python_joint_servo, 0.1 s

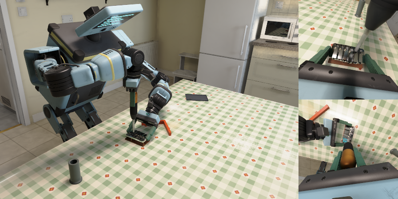R joints 127 28 -83 103 -82 99 46, 480 -95 964, 0 0 -100, 50 -87 0, 34. L joints 83 24 -71 94 -92 40 -38, 498 -81 793, 5 -86 -51, -100 -5 0, 104. Torso joints 352. Base. Camera 1109 -866 1429, -52 74 -41, 81 59 3
right.servo_j([2.222, 0.491, -1.442, 1.805, -1.430, 1.724, 0.811])
right.gripper.move(0.034)
left.servo_j([1.450, 0.422, -1.244, 1.648, -1.604, 0.705, -0.662])
left.gripper.move(0.104)
torso.move(0.352)
base.move(0.000, 0.000, 0.000)

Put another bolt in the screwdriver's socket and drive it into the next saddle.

right.servo_j([2.222, 0.491, -1.442, 1.805, -1.430, 1.724, 0.812])
right.gripper.move(0.000)
left.servo_j([1.450, 0.422, -1.244, 1.648, -1.604, 0.705, -0.660])
left.gripper.move(0.099)
